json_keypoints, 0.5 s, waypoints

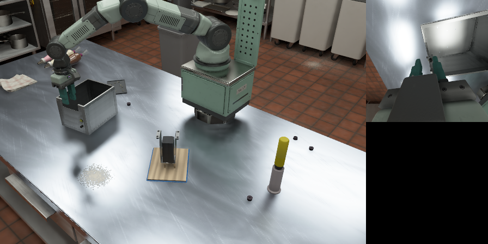R 513 -372 160, 0 0 -100, -98 -20 0, 30. Camera 1136 790 892, -62 -54 -57, -66 75 0
{"arm": {"points": [513.1, -372.5, 280.4, 537.3, -367.1, 160.3, 488.2, -377.2, 160.4]}}

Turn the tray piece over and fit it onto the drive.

{"arm": {"points": [511.1, -372.3, 188.0, 535.4, -366.9, 68.0, 486.3, -377.1, 68.1]}}
